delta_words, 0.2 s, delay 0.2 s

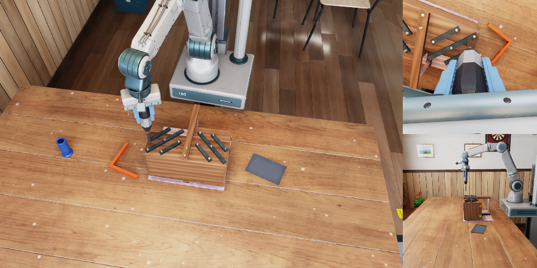R -177 812 681, -1 100 0, -96 -1 -26, 34. Base. Camera 1937, 0 80 60, 100 0 0

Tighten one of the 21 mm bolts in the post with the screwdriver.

R right 86 down 4 near 23 ccw 4 close 10 B500500500
